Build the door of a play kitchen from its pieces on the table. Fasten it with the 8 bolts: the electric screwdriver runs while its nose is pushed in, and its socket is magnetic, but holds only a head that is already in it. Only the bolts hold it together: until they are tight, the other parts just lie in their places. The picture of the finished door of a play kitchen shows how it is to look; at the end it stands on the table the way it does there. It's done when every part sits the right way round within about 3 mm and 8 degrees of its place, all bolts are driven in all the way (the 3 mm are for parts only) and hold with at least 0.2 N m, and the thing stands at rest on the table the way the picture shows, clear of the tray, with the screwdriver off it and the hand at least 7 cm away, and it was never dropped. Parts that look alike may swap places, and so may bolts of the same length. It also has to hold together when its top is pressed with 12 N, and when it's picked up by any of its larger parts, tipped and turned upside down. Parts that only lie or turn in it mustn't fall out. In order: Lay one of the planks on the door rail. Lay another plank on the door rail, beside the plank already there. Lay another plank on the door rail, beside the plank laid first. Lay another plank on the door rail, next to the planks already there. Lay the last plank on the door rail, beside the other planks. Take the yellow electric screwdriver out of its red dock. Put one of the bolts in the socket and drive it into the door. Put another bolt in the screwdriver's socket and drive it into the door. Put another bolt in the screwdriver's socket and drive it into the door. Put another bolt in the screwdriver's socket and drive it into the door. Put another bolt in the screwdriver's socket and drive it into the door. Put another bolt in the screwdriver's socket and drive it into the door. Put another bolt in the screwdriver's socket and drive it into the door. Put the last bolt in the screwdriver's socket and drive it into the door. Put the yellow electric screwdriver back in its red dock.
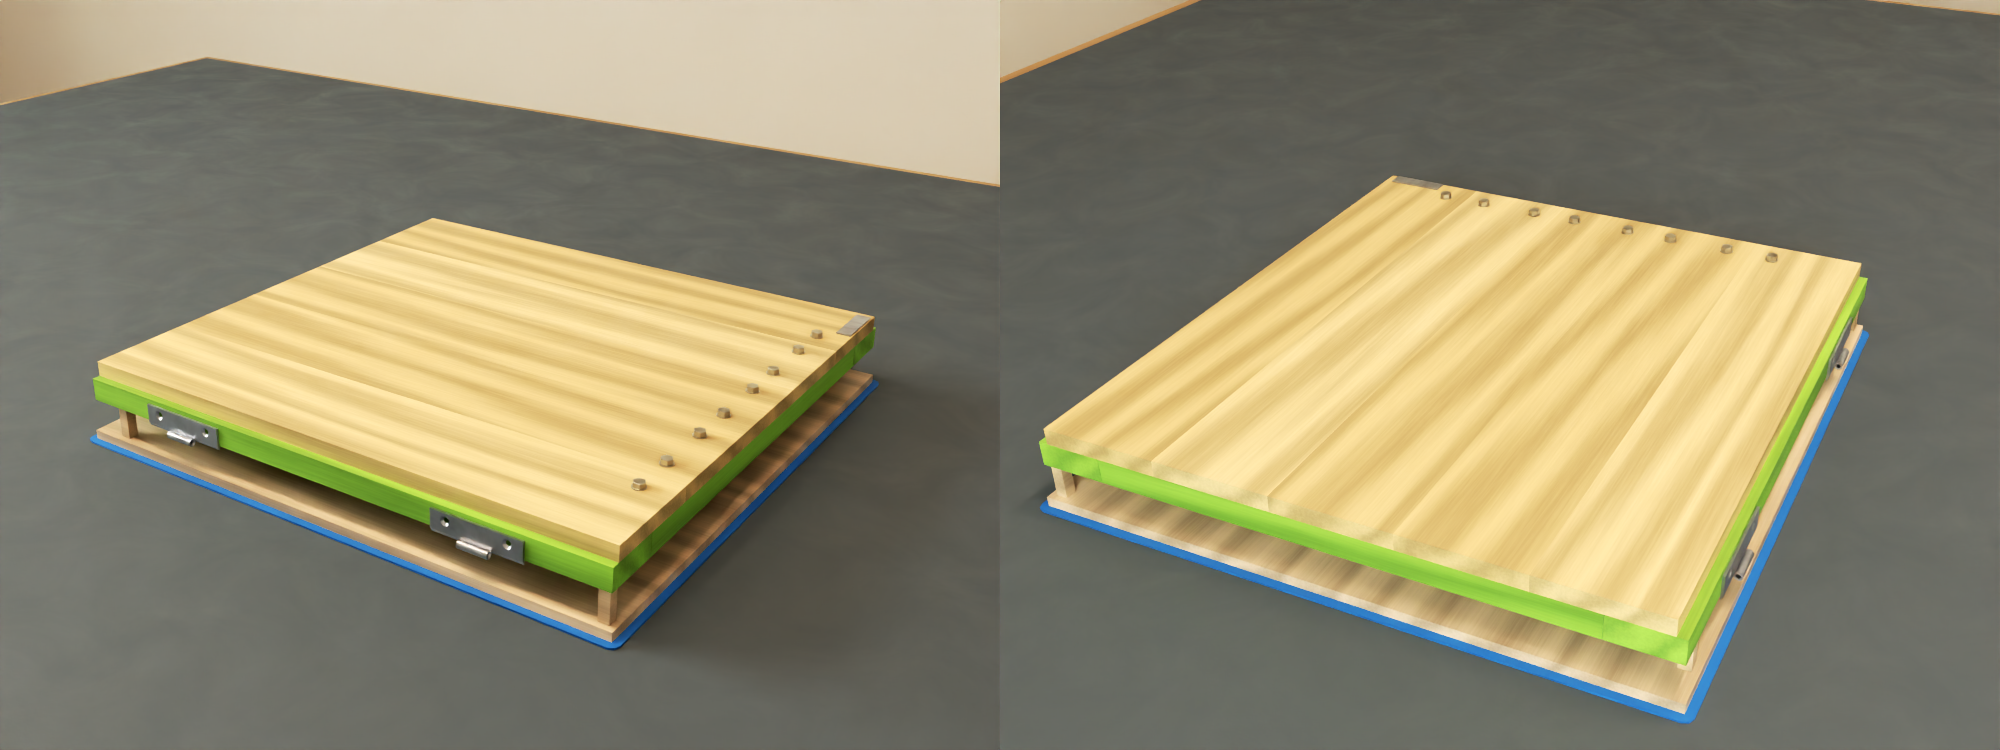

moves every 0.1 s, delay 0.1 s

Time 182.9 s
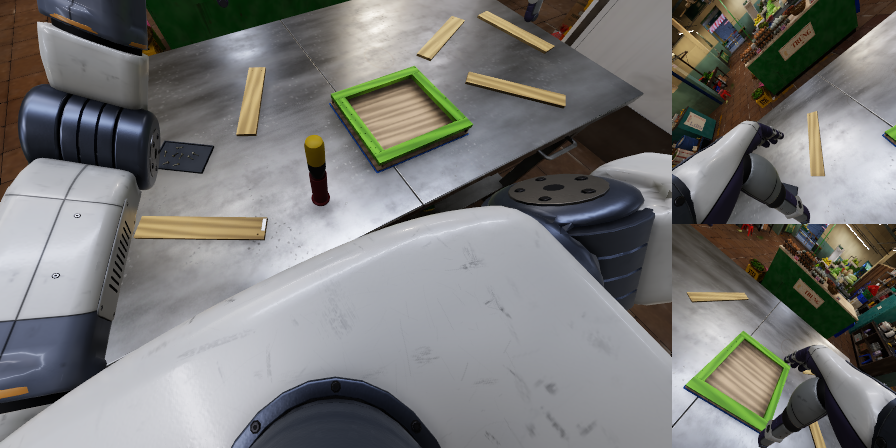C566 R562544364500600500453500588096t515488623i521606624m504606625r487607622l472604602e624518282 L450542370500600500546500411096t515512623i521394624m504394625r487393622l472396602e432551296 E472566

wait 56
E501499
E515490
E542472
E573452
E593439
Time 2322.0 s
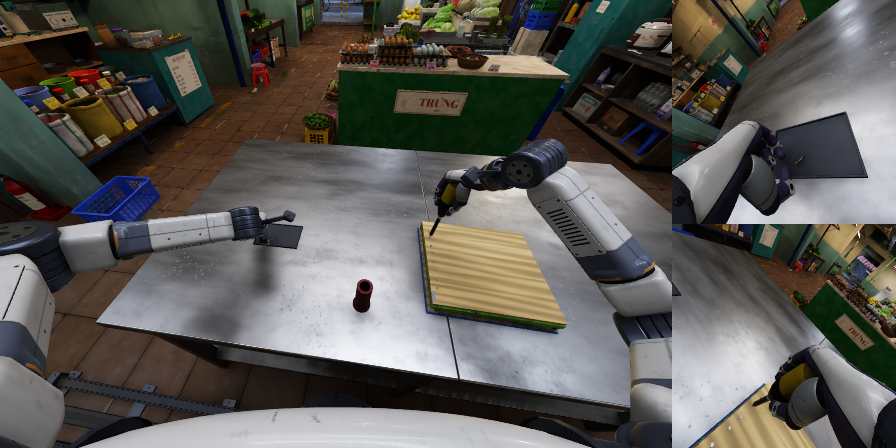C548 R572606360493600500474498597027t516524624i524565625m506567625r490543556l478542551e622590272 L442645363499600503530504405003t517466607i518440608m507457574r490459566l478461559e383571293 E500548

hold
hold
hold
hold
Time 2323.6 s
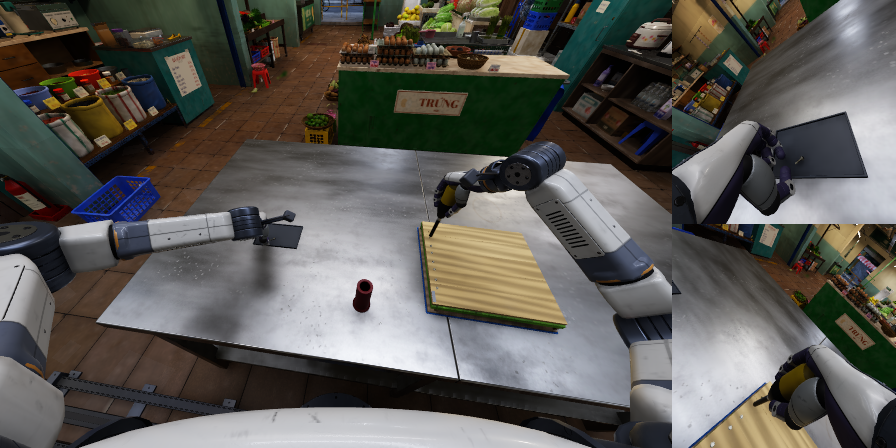C548 R572607360493600500474499597027t516524624i524565625m506567625r490543556l478542551e622590272 L442645363499600503530504405003t517466607i518440608m507457574r490459566l478461559e383571293 E500548

R500502499
R500502499
hold
hold
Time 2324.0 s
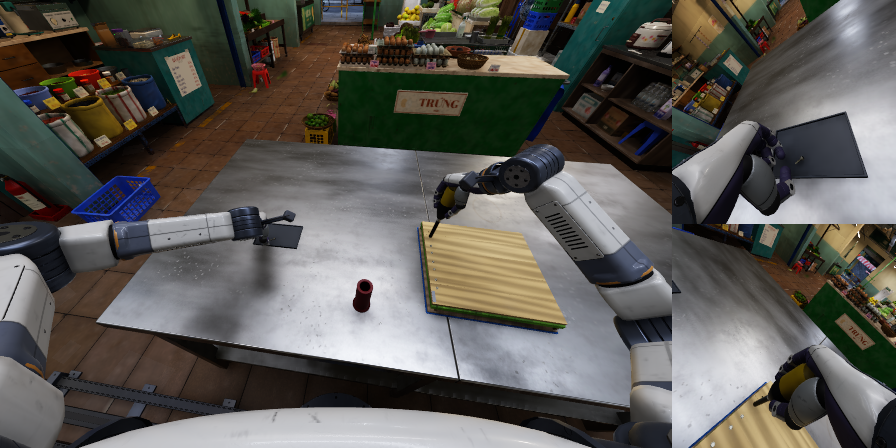C548 R572608359493600500474498597027t516524624i524565625m506567625r490543556l478542551e623591271 L442645363499600503530504405003t517466607i518440608m507457574r490459566l478461559e383571293 E500548

R500499500
hold
hold
hold
hold
hold
hold
hold
hold
hold
hold
hold
hold
hold
hold
hold
hold
hold
Rt503530490
hold
Rt503529490
hold
hold
hold
hold
hold
hold
hold
hold
hold
hold
hold
hold
hold
hold
Rt502530490
hold
hold
Rt502529490
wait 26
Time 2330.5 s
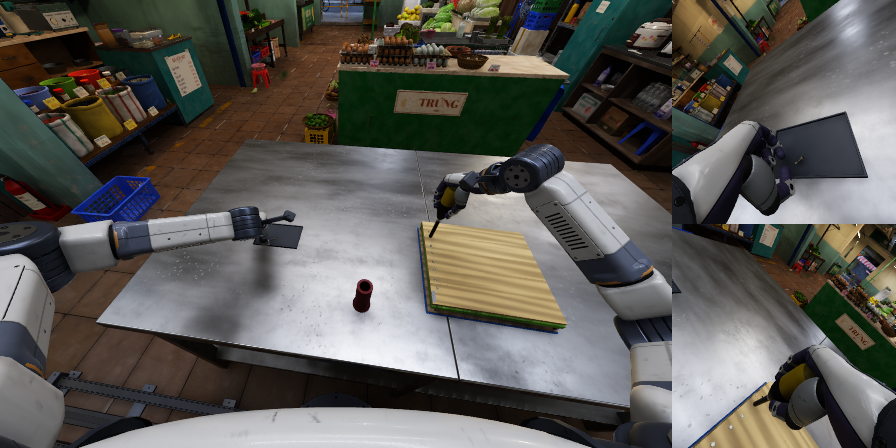C548 R572608360493600500474498597027t516524624i524565625m506567625r490543556l478542551e622591271 L442645363499600503530504405003t517466607i518440608m507457574r490459566l478461559e383571293 E500548

hold
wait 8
R500500500
R500502500
R500504500
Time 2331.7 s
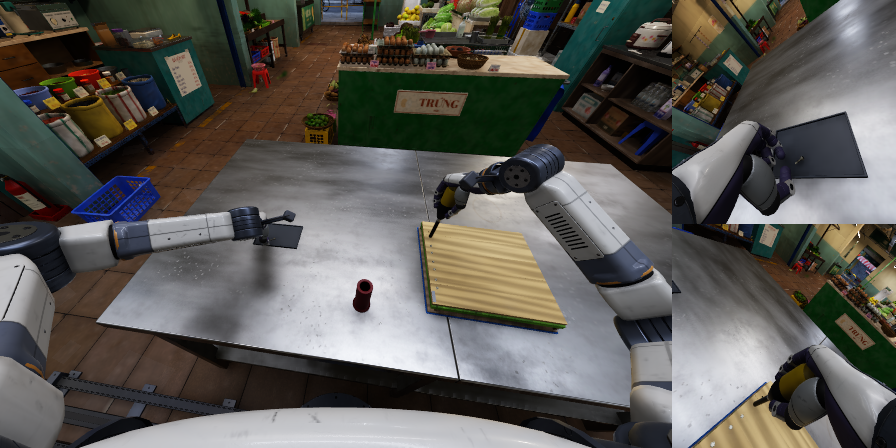C548 R572608360493600500474498597027t516524624i524565625m506567625r490543556l478542551e623591271 L442645363499600503530504405003t517466607i518440608m507457574r490459566l478461559e383571293 E500548

R500505500
R500505500
R500505500
R500505500
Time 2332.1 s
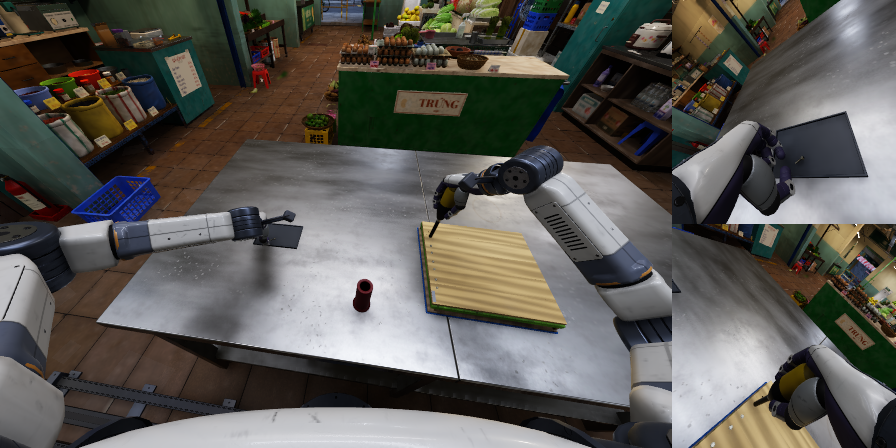C548 R572609360493600500474498597027t516524624i524565625m506567625r490543556l478542551e623591271 L442645363499600503530504405003t517466607i518440608m507457574r490459566l478461559e384571294 E500548

R500506500
hold
hold
R500505500
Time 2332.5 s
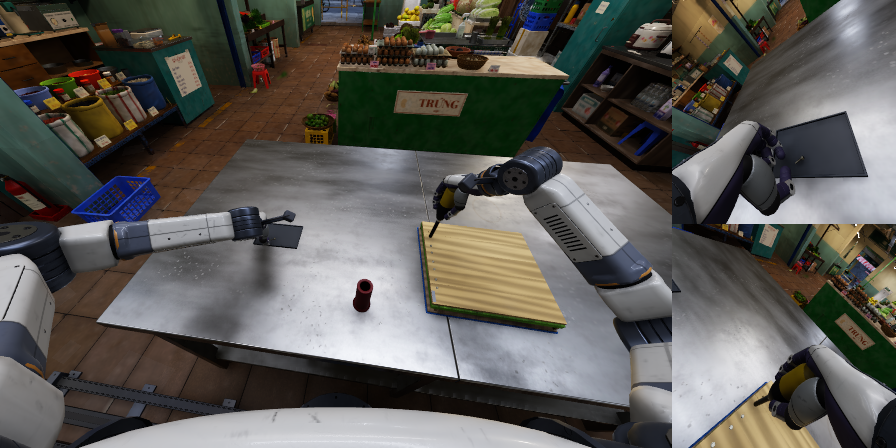C548 R572609360493600500474498597027t516524624i524565625m506567625r490543556l478542551e623591271 L442645363499600504530504405003t517466607i518440608m507457574r490459566l478461559e384571294 E500548

R500506500
hold
hold
hold
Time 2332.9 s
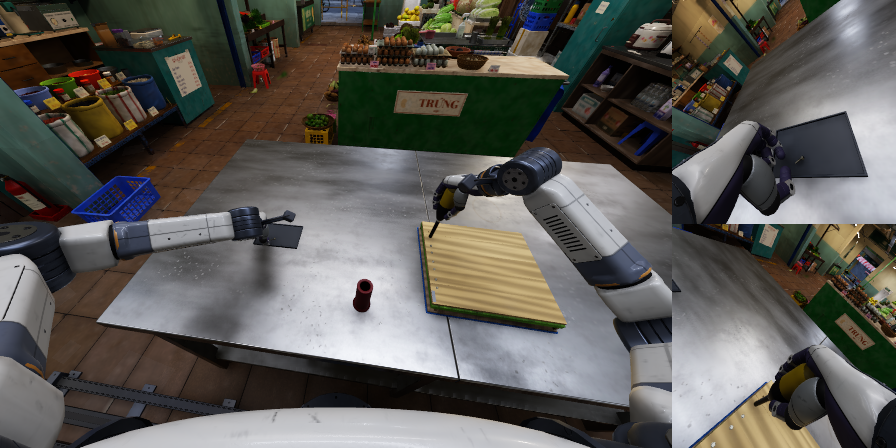C548 R572609360493600500474498597027t516524624i524565625m506567625r490543556l478542551e623591271 L442645363499600504530504405003t517466607i518440608m507457574r490459566l478461559e384571294 E500548

R500506500
hold
hold
hold
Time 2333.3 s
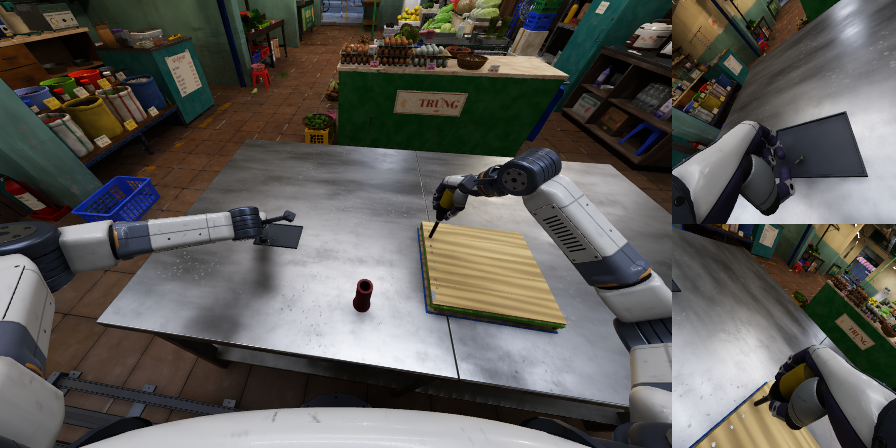C548 R572610360493600500474498597027t516524624i524565625m506567625r490543556l478542551e623591271 L442645363499600504530504405003t517466607i518440608m507457574r490459566l478461559e384571294 E500548

R500506500
hold
hold
hold
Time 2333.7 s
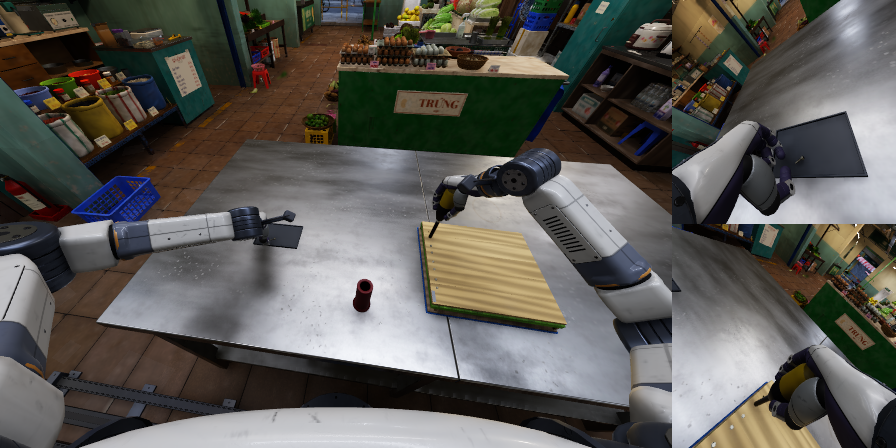C548 R572610360493600500474498597027t516524624i524565625m506567625r490543556l478542551e623591271 L442645363499600504530504405003t517466607i518440608m507457574r490459566l478461559e384571294 E500548

R500506500
hold
R500506500
hold
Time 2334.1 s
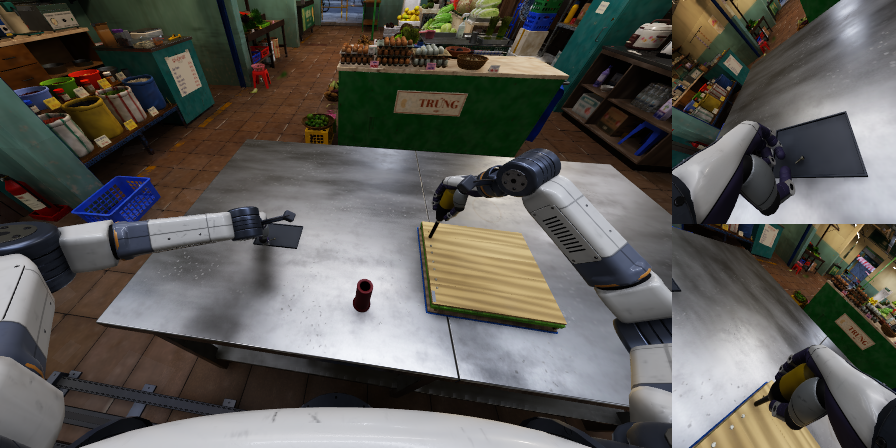C548 R572610360493600500474498597027t516524624i524565625m506567625r490543556l478542551e623591271 L442645363499600504530504405003t517466607i518440608m507457574r490459566l478461559e384571294 E500548

hold
R500506500
hold
R500506500
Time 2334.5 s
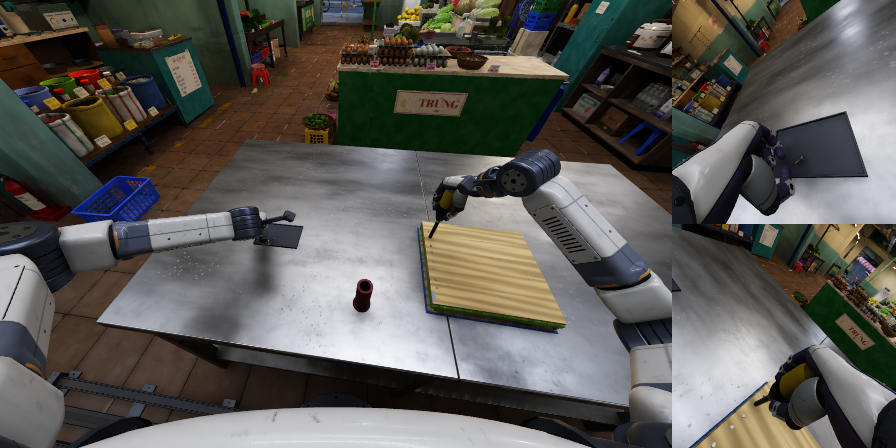C548 R572610360493600500474498597027t516524624i524565625m506567625r490543556l478542551e623591271 L442645363499600504530504405003t517466607i518440608m507457574r490459566l478461559e384571294 E500548

hold
R500506500
hold
R500506500
